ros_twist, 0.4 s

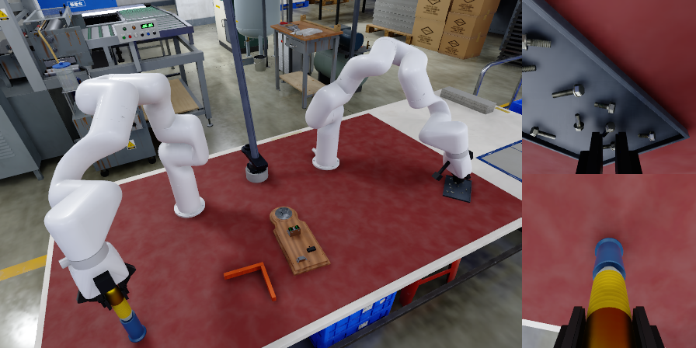R 506 -590 192, 1 0 -100, -26 97 0, 34. L 450 711 35, 6 40 -92, -99 12 -2, 9. Camera 1057 -404 858, -74 30 -60, 41 91 -6

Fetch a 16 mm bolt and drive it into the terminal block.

right_twist: {linear: {x: 0.000, y: 0.000, z: 0.000}, angular: {x: 0.00, y: 0.00, z: 0.00}}
right_gripper: {position: 0.021}
left_twist: {linear: {x: 0.001, y: 0.000, z: -0.008}, angular: {x: 0.00, y: 0.00, z: 0.00}}
left_gripper: {position: 0.010}
